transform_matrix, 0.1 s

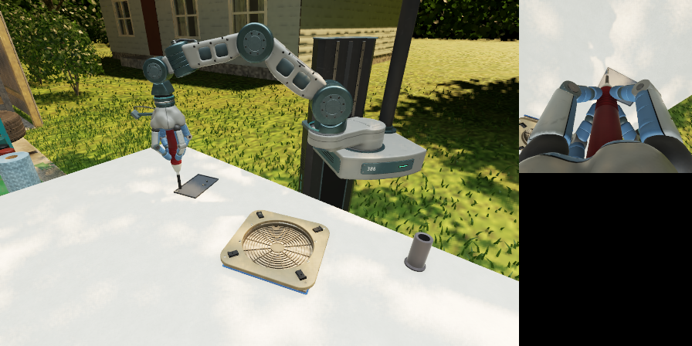R 5 -630 155, 2 2 -100, -60 80 1, 27, tips 0 -21 156, 23 0 156, 0 25 156, -23 0 157. Base. Camera 879 -498 523, -87 15 -47, 17 98 0
matrix: -0.800 -0.600 0.016 0.005 -0.600 0.800 0.019 -0.630 -0.025 0.006 -1.000 0.155; gripper: 0.027; thumb: 0.000 -0.021 0.156; index: 0.023 0.000 0.156; middle: 0.000 0.025 0.156; ring: -0.023 0.000 0.157
base: 0.000 0.000 0.000

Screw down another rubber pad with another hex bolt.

matrix: -0.800 -0.600 0.016 0.005 -0.600 0.800 0.019 -0.630 -0.025 0.006 -1.000 0.157; gripper: 0.013; thumb: 0.001 0.000 0.145; index: -0.015 0.001 0.131; middle: 0.003 -0.013 0.131; ring: 0.016 0.001 0.130
